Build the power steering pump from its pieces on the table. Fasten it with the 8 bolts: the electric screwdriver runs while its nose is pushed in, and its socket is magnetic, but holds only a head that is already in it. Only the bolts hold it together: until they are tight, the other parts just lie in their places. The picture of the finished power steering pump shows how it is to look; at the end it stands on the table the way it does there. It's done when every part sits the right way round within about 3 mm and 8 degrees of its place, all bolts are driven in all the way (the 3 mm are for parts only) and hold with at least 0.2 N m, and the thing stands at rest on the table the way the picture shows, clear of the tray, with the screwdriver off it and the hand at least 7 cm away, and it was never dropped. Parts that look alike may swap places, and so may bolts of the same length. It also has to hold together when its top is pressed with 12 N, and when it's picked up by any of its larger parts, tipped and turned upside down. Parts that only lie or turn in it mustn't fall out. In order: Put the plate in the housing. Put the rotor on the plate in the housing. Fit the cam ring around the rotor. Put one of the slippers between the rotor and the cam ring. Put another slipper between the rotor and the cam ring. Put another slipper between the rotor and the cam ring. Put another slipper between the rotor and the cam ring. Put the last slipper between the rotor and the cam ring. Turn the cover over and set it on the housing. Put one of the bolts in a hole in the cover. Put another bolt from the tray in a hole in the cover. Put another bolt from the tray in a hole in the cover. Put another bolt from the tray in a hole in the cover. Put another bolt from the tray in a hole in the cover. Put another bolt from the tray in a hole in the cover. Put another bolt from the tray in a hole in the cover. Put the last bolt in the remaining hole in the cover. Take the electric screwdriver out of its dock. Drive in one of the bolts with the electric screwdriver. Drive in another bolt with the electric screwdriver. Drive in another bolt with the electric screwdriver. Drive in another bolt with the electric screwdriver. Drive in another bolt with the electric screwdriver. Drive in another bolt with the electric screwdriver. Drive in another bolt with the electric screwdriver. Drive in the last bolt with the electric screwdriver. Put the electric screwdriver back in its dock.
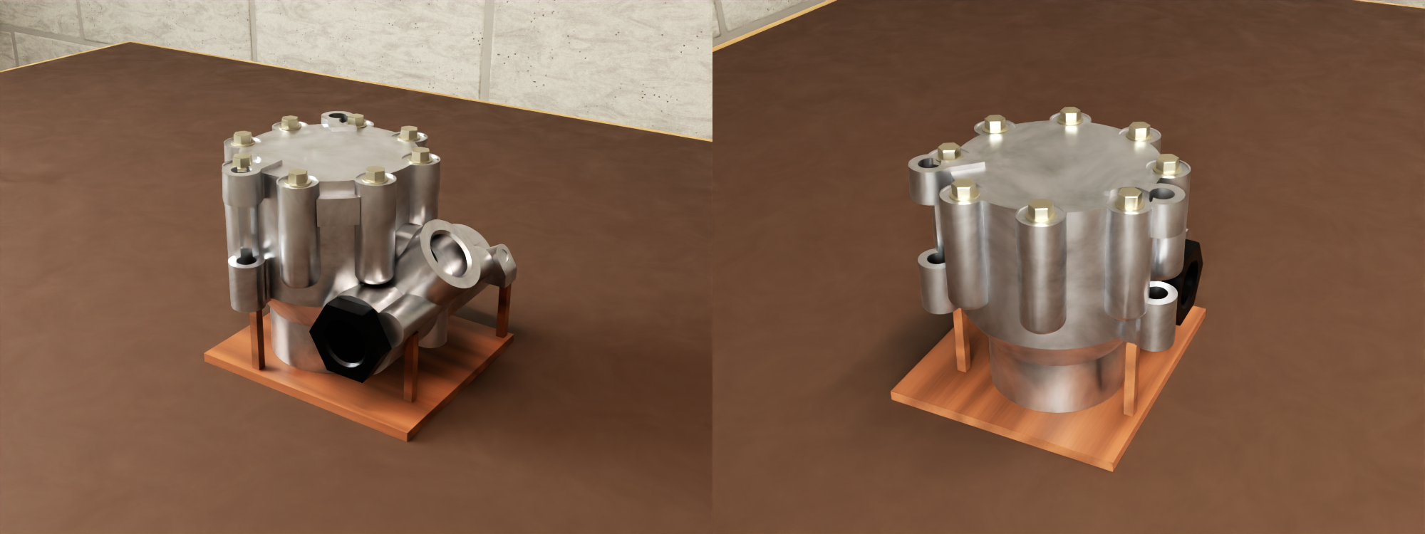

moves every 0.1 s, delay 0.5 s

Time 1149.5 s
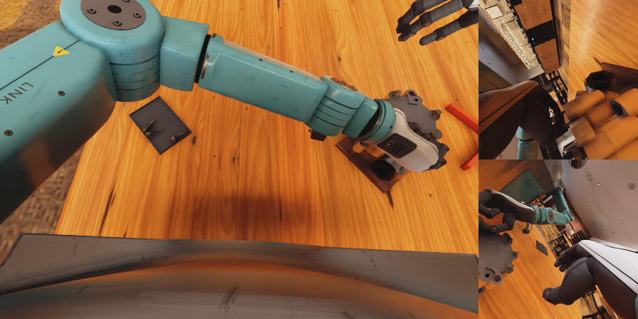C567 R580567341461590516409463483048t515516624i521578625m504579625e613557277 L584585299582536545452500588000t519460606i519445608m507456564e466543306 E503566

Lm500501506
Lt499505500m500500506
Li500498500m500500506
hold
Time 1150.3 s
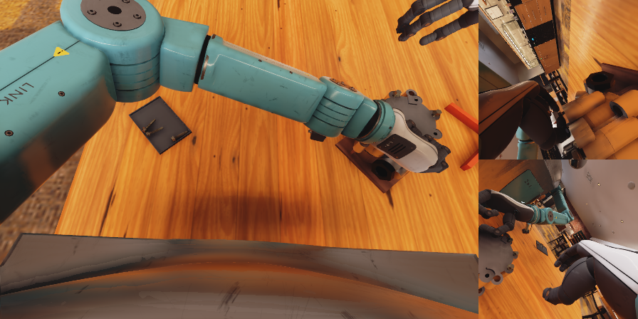C567 R580567341461590516409463483048t515516624i521578625m504579625e613557277 L584586299582536545452500588007t518469606i518437608m507457570e466543306 E503566

hold
hold
hold
hold
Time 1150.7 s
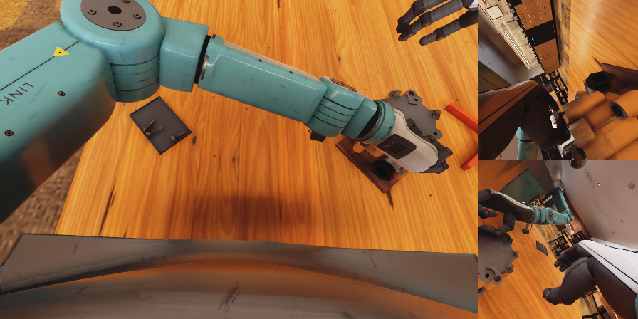C567 R580567341461590516409463483048t515516624i521578625m504579625e613557277 L584586299582536545452500588008t518469606i518436608m507457574e466543306 E503566

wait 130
L500498500
L500495500
L500489500
L500482500
L500474500
L500468500
L500463500
L499460500
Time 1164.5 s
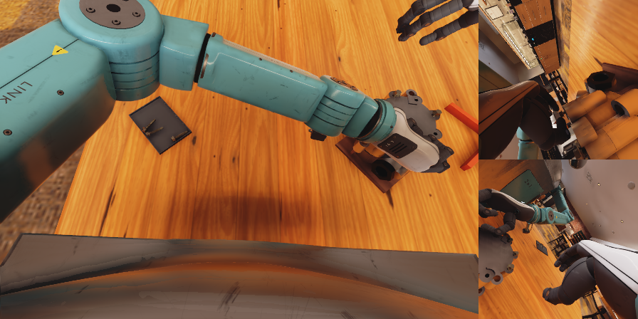C567 R580567341461590516409463483048t515516624i521578625m504579625e613557277 L584585299582536545452500588008t518469606i518436608m507457574e466542306 E503566

L499464499
L500470500
L501478500
L501485500
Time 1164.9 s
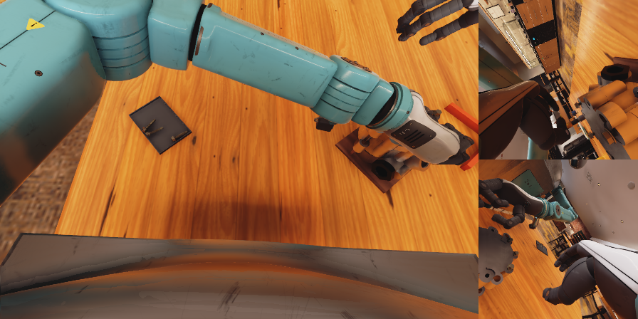C567 R580567341460590516409463483048t515516624i521578625m504579625e613557277 L584575299582536545452500588008t518469606i518436608m507457574e466534307 E503566

L500493500
hold
hold
L500500500
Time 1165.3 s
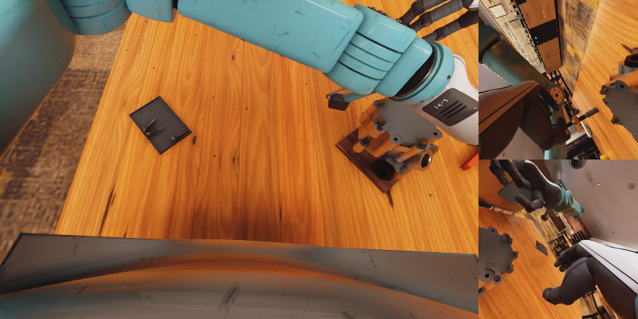C567 R580567341460590516409463483048t515516624i521578625m504579625e613557277 L584560299582536545452500588008t518469606i518436608m507457574e465520307 E503566

hold
hold
hold
hold
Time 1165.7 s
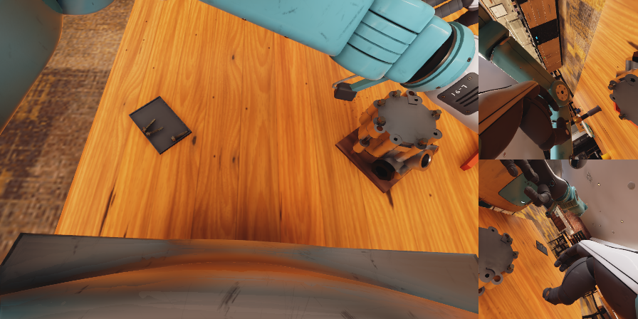C567 R580567341461590516409463483048t515516624i521578625m504579625e613557277 L584556299582536544452500588008t518469606i518436608m507457574e465516306 E503566

hold
L499498502499499500500
L497495506496497499500
L493490513493494498500
L489486520490490497500
L483482527487487495500
L476480534483485494500
L468478542480482493500
L460478548479480493500
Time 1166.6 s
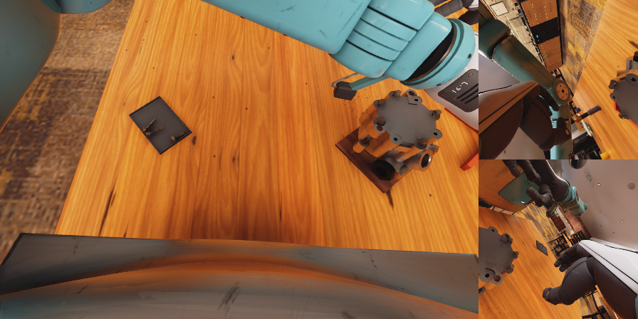C567 R580567341461590516409463483048t515516624i521578625m504579625e613557277 L583555300581537545451502587008t518469606i518436608m507457574e464516307 E503566

L449481553477478492500
L438484556475476492500
L428488557475474491500e444531494
L418493555475473491500e442533488
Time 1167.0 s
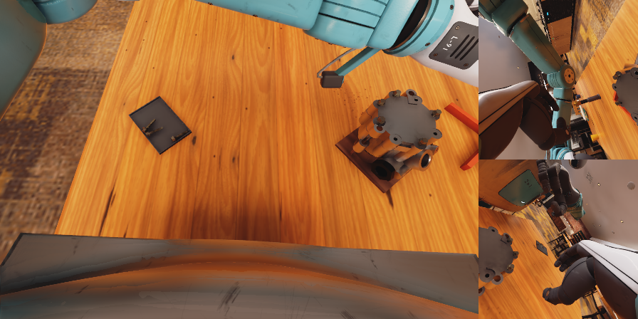C567 R580567341460590516409463483048t515516624i521578625m504579625e613557277 L576548311575541551437521575008t518469606i518436608m507457574e454521310 E503566

L409500551475472492500e441531481
L402504545477471493500e441526475
L397507535478471494500e443522469
L396510525480471495500
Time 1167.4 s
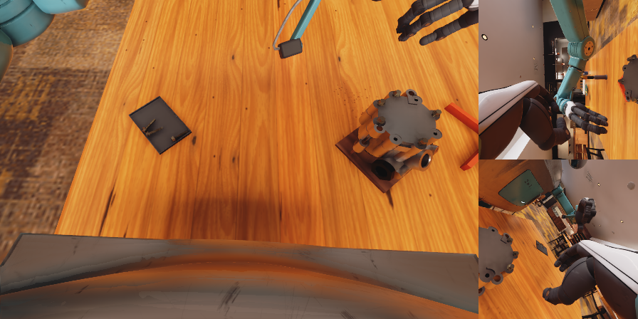C567 R580567341460590516409463483048t515516624i521578625m504579625e613557277 L555540333563553558422549540008t518469606i518436608m507457574e434530312 E503566

L398511515482472496500e449511461
L402511506484473497500e455507459
L409510497486474499500e460502459
L418506491488476500500
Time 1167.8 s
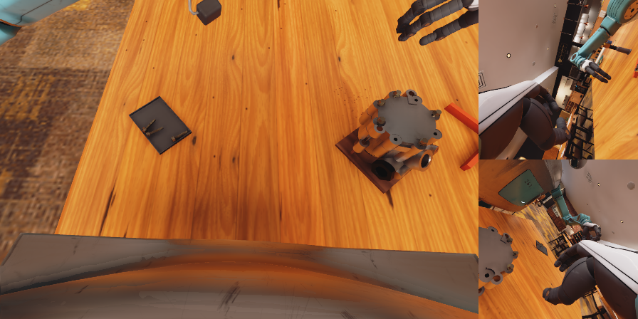C567 R580567341460590516409463483048t515516624i521578625m504579625e613557277 L517540355546567558423563488008t518470606i518436608m507457574e410542305 E503566

L429504486490478501500e472493463
L439502484492481502500
L450501484493484503500e483491472
L460500486495486503500
